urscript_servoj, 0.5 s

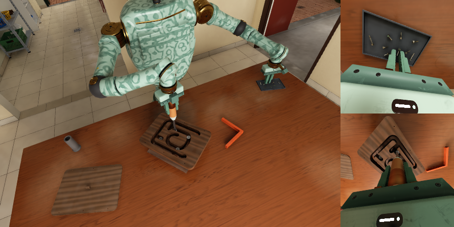R joints 83 29 -70 102 129 -133 108, 476 -118 233, 0 -1 -100, -18 98 -1, 34. L joints -3 58 8 86 90 -102 -171, 345 572 16, 0 -1 -100, -24 -97 1, 10. Torso joints 315. Base. Camera 1014 -264 840, -64 16 -75, 37 92 -11
servoj([1.4526, 0.5040, -1.2171, 1.7726, 2.2474, -2.3255, 1.8873]) # right
rq_move(176) # right
servoj([-0.0498, 1.0078, 0.1471, 1.4935, 1.5782, -1.7745, -2.9820]) # left
rq_move(231) # left
set_torso([0.315])
set_base([0.000, 0.000, 0.0000])

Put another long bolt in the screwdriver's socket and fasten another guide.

servoj([1.5863, 0.5378, -1.3978, 1.7740, 2.2092, -2.1016, 1.7651]) # right
rq_move(198) # right
servoj([-0.0509, 1.0090, 0.1485, 1.4950, 1.5799, -1.7751, -2.9811]) # left
